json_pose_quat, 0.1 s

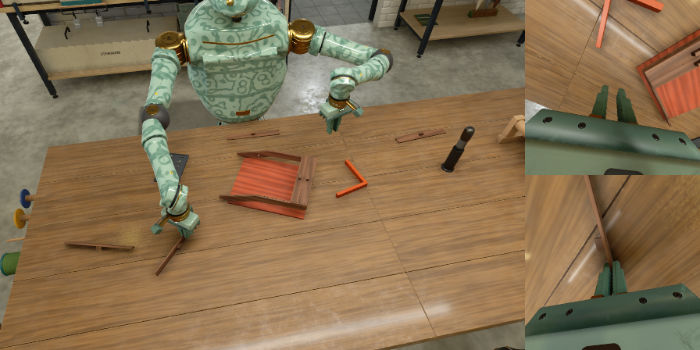R 680 -276 21, 0 0 -100, -62 -78 0, 4. L 430 290 162, 0 0 -100, 31 -95 0, 17. Base. Camera 1341 -147 1068, -63 12 -77, 19 98 0
{"right": {"position": [0.680, -0.276, 0.021], "rotation": [0.001, 0.944, -0.331, 0.000], "gripper": 0.004}, "left": {"position": [0.430, 0.290, 0.162], "rotation": [0.001, 0.987, 0.159, -0.002], "gripper": 0.017}, "base": [0.000, 0.000, 0.000]}

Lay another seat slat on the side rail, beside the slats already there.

{"right": {"position": [0.680, -0.276, 0.027], "gripper": 0.000}}
